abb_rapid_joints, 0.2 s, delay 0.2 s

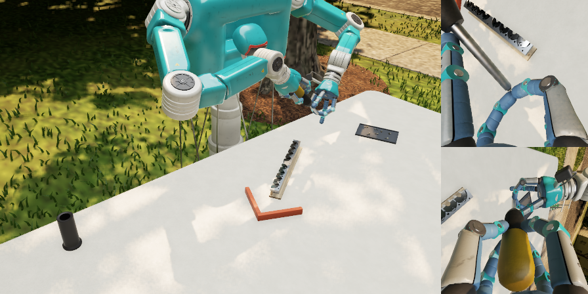R joints 59 41 -66 126 67 -49 50, 320 28 232, 2 75 -66, 72 45 53, 26, tips 0 -19 123, 20 0 122, 0 20 123, -20 0 123. L joints 27 64 -56 129 -117 42 -103, 320 153 114, 17 -65 -74, -97 -26 0, 0, tips 0 5 111, 85 0 118, 0 -6 111, -75 0 122. Torso joints 494. Base. Camera 1002 -911 734, -64 56 -53, 66 75 0
T_ROB_R: MoveAbsJ [58.6,41.0,-66.1,126.1,66.5,-48.5,49.9], vmax, fine, tool0;
T_ROB_R: g_MoveTo 26.2;
T_ROB_R: Set_thumb [0.0,-19.2,123.0];
T_ROB_R: Set_index [20.0,0.0,122.5];
T_ROB_R: Set_middle [0.0,20.4,123.1];
T_ROB_R: Set_ring [-19.6,0.0,122.7];
T_ROB_L: MoveAbsJ [26.5,63.9,-56.4,129.4,-117.1,41.8,-102.7], vmax, fine, tool0;
T_ROB_L: g_MoveTo 0.0;
T_ROB_L: Set_thumb [0.0,4.8,111.2];
T_ROB_L: Set_index [84.7,0.0,117.8];
T_ROB_L: Set_middle [0.0,-6.0,110.8];
T_ROB_L: Set_ring [-75.3,0.0,121.8];
Set_torso [494.1];
Set_base [0.0,0.0,0.0];

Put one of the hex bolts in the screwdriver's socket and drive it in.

T_ROB_R: MoveAbsJ [58.7,41.1,-66.3,126.0,66.4,-48.1,48.6], vmax, fine, tool0;
T_ROB_R: g_MoveTo 11.4;
T_ROB_R: Set_thumb [-1.0,4.9,108.8];
T_ROB_R: Set_index [-9.0,1.0,103.5];
T_ROB_R: Set_middle [-5.0,-14.6,99.1];
T_ROB_R: Set_ring [14.4,1.0,99.7];
T_ROB_L: MoveAbsJ [26.6,63.9,-56.4,129.5,-117.2,41.9,-102.6], vmax, fine, tool0;
T_ROB_L: Set_thumb [0.0,-9.2,97.7];
T_ROB_L: Set_index [84.8,0.0,117.0];
T_ROB_L: Set_middle [0.0,14.0,91.8];
T_ROB_L: Set_ring [-75.9,0.0,122.0];
